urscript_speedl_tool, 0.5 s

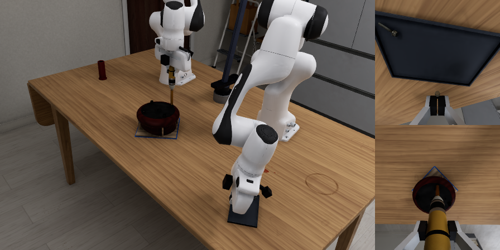R -50 598 1381, -3 100 -2, 66 0 -75, 29. L 172 812 843, -26 97 5, -8 3 -100, 2. Camera 859, 1 53 85, 100 -3 0

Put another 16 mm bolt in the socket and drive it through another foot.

speedl(in_tool([0.000, 0.000, 0.000, 0.00, 0.00, 0.00]), a=5) # right
rq_move(254) # right
speedl(in_tool([-0.086, -0.154, -0.058, 0.54, -0.17, -1.27]), a=5) # left
rq_move(255) # left
